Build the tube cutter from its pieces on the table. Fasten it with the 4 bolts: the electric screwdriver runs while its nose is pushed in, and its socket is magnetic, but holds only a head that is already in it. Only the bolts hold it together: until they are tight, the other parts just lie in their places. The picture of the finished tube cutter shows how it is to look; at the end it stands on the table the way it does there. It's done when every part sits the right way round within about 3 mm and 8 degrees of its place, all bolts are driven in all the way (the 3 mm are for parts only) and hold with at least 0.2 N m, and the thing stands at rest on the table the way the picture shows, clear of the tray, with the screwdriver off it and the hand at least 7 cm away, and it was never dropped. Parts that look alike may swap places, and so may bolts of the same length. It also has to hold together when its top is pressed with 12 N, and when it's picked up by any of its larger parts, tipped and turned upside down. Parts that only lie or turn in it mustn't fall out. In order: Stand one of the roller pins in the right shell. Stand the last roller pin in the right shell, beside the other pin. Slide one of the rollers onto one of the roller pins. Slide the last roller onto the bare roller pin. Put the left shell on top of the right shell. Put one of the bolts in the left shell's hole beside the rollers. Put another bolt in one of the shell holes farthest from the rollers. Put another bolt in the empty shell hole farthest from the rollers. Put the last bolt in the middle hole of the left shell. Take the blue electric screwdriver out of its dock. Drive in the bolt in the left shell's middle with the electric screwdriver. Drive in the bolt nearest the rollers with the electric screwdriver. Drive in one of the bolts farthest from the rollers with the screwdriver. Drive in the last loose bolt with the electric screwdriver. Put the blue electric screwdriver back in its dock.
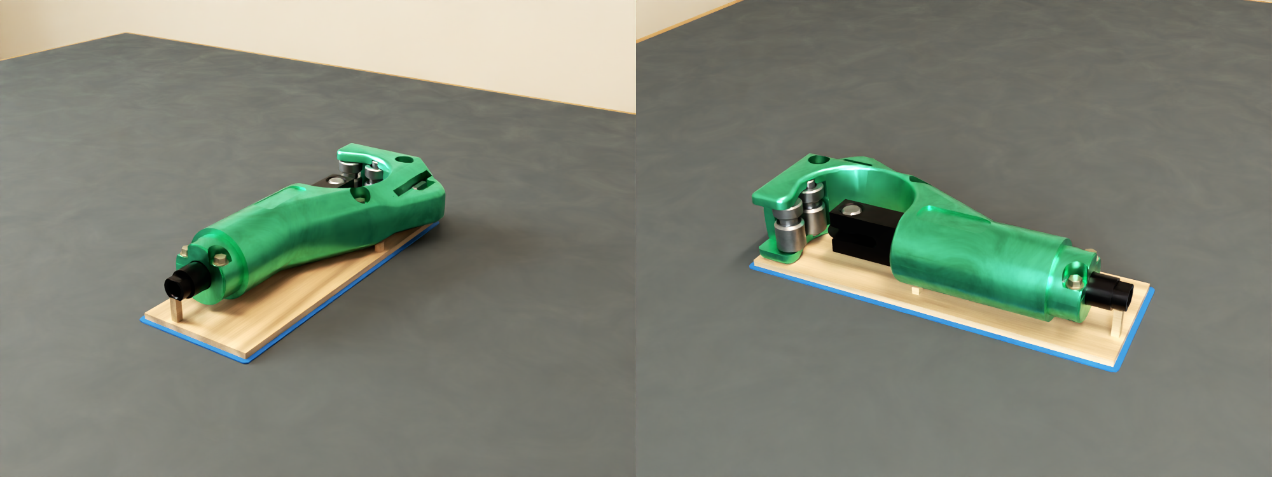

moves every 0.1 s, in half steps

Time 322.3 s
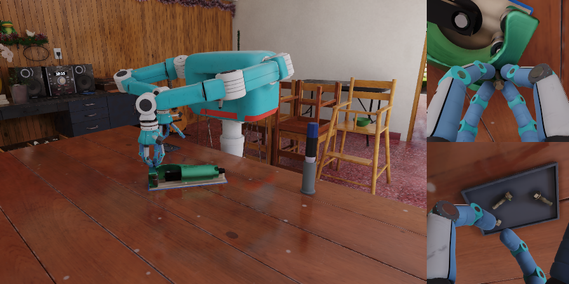C518 R439598595499600500475500403011t500488611i596500609m500512611r405500610e385533641 L445592496500600500476500403014t500514623i513500624m500486623r487500623e515525506

hold
hold
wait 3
Li501500500
hold
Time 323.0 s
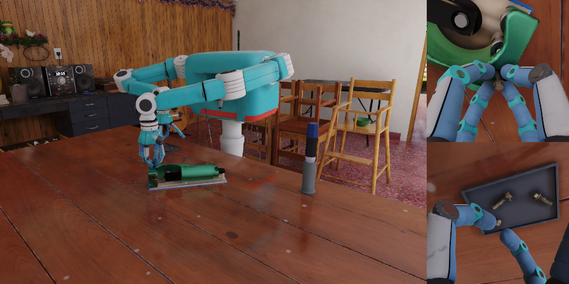C518 R439598595499600500475500403011t500488611i596500609m500512611r405500610e385533641 L445592496500600500476500403014t500514623i514500623m500486623r487500623e515525506

hold
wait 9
Li500500501
hold
hold
